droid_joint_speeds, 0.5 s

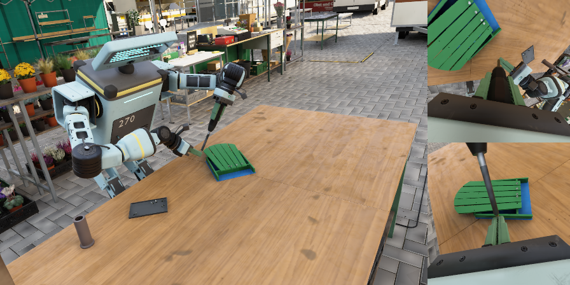R joints 100 34 -91 120 -134 43 33, 455 37 869, 32 70 -64, 91 -42 0, 2. L joints 107 38 -62 93 -70 96 59, 499 130 1014, -22 -47 -85, 5 -88 47, 33. Torso joints 389. Base. Camera 1285 -902 1484, -56 72 -41, 81 58 -9

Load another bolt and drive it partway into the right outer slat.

[0.00, 0.00, 0.00, 0.00, 0.00, 0.00, 0.00, 1.00, -0.03, 0.00, -0.01, 0.03, -0.02, -0.04, 0.01, 1.00, 0.000, 0.000, 0.000, 0.000]
